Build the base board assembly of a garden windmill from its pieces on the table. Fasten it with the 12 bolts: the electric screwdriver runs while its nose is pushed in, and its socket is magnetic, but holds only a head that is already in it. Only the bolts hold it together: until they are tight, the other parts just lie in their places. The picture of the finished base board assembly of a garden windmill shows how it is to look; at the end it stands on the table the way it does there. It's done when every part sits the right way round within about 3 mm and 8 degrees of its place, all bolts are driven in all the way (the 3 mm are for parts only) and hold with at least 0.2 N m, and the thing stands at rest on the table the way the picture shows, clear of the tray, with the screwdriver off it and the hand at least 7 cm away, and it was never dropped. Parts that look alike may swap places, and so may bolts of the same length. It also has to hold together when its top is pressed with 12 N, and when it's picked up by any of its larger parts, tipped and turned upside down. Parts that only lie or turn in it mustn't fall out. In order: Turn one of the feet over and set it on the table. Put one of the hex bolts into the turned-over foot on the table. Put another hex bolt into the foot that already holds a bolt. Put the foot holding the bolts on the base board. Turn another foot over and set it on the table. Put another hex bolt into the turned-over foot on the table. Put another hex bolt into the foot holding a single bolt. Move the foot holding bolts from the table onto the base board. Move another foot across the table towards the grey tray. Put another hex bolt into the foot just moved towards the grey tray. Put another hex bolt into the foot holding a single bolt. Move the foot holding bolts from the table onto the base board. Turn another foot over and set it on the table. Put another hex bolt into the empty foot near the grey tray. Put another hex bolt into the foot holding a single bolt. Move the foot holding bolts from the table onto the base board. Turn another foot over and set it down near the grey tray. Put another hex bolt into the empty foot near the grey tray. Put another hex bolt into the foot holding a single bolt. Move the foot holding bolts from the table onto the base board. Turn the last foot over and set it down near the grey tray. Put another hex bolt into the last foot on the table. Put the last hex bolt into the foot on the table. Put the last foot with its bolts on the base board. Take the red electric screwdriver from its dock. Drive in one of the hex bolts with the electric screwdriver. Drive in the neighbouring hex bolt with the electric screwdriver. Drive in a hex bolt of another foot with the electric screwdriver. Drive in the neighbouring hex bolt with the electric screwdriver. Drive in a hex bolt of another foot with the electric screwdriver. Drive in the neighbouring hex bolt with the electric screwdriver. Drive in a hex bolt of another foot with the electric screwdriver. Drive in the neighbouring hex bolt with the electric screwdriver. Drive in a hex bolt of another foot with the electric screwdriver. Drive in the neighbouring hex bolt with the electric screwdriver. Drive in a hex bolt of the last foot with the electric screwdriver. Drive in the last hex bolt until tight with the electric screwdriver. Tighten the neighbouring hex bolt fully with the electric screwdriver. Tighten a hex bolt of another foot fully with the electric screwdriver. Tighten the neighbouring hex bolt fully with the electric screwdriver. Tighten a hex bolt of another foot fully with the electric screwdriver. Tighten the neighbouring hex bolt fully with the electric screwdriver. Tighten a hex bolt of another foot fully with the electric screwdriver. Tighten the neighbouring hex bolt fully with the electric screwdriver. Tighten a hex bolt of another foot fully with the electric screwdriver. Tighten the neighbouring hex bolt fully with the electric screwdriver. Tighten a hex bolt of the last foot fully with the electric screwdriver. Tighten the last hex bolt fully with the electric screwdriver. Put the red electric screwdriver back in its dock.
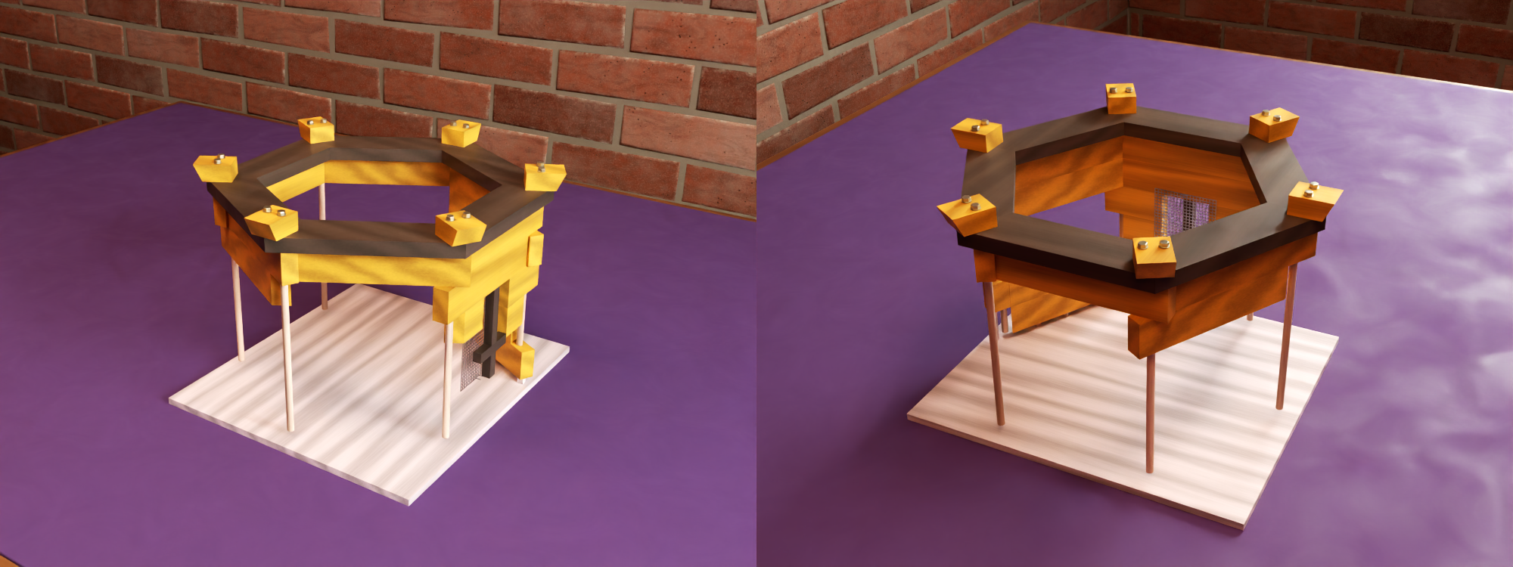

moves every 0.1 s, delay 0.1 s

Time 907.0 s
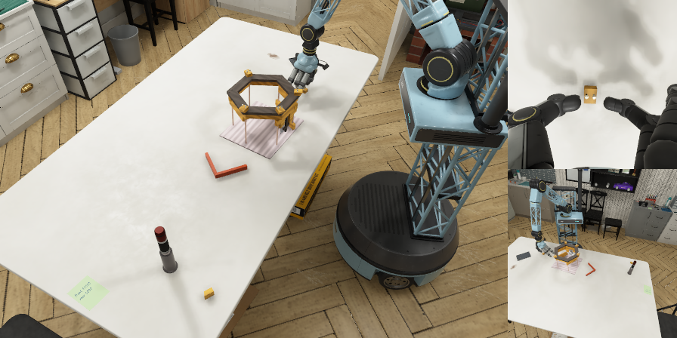C547 R562777643497600496439495421036t500469658i530624657m500529660r470624657e608604620

R500511500
R500511500
R500509500500501500500
R501507500
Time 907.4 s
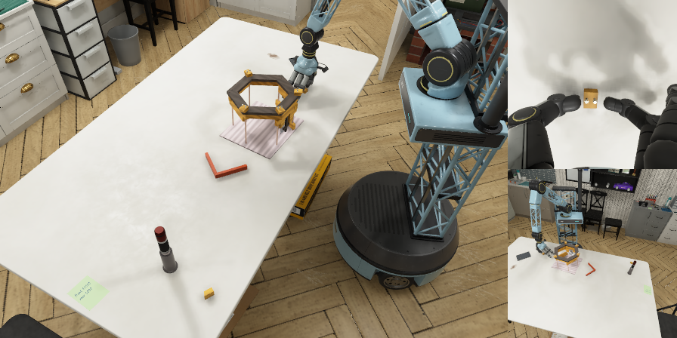C547 R562781644497600496439495421036t500469658i530624657m500529660r470624657e607606622

R500506501
R500504501
R500503500
R500503500
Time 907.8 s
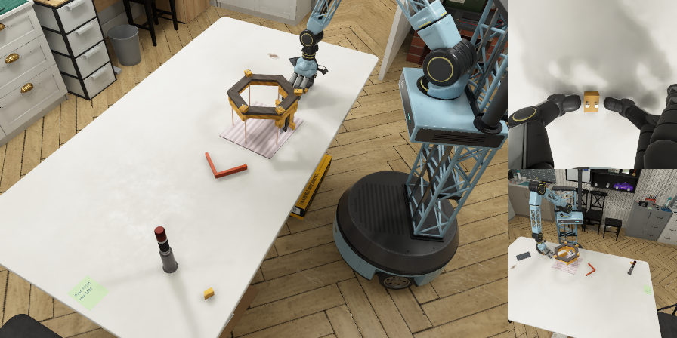C547 R562783644497600496439495421036t500469658i530624657m500529660r470624657e605608623

hold
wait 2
Rt500499501
hold
Rt500501501m500498499
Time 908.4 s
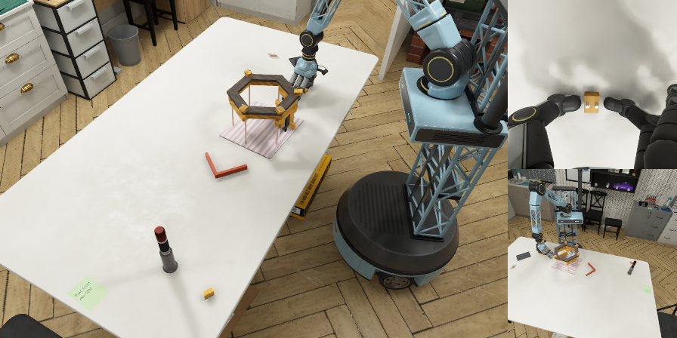C547 R562784644497600496439495421036t500470657i530624657m500529660r470624657e605609623

Rt500505501m500495500
Rm500495500
Rm500495500
Rm500495500
Rt500502501m500495500
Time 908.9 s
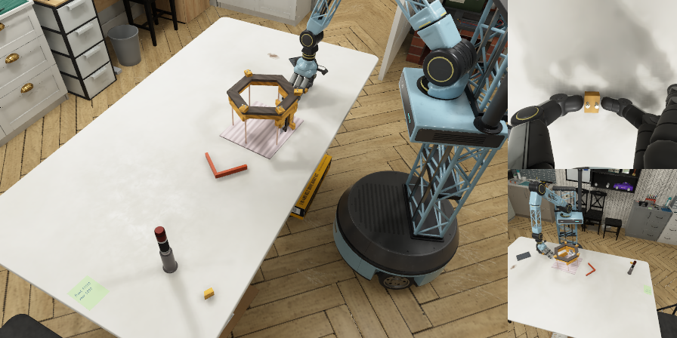C547 R562784644497600496439495421027t500474657i530624657m500524660r470624657e605609623

Rt500503500m500495500
Rt500503500m500495500
Rt500499500m500499499
Rt500501499i500497503m500496497r500497503
